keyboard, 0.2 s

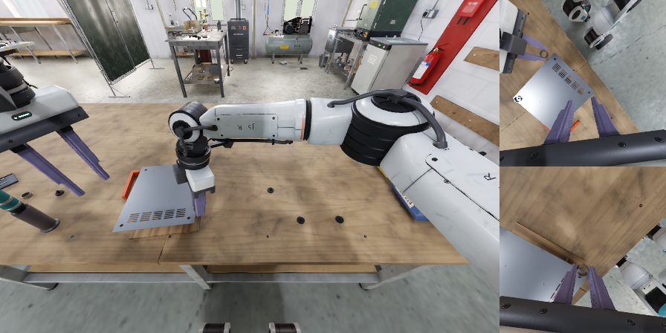R -145 415 253, -14 99 -9, 50 -1 -87, 25. L -329 263 220, 0 100 0, -50 0 -87, 38. Base. Head 0 45. Camera 531, 0 71 71, 100 0 0

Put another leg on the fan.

R> a7 r2 s3 x25
